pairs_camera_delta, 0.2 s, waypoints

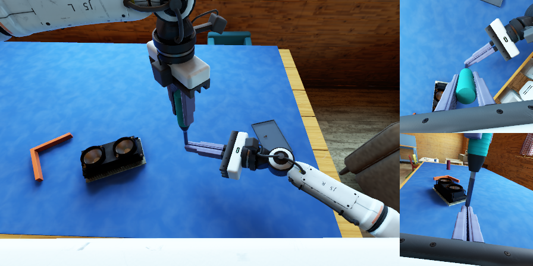R -30 42 594, -91 -12 41, 34 -78 53, 2. L -41 -45 472, 0 56 83, 65 63 -43, 33. Base. Head 0 56. Camera 605, 0 -56 -83

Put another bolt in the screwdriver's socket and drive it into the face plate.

R: position x=+0 y=+0 z=+0 rotation rx=-0.3 ry=+0.0 rz=+0.0 grip=+15 | L: position x=+0 y=+0 z=+0 rotation rx=+0.1 ry=+0.0 rz=+0.0 grip=-33 | base forward=+0 left=+0 turn_left=+0.0
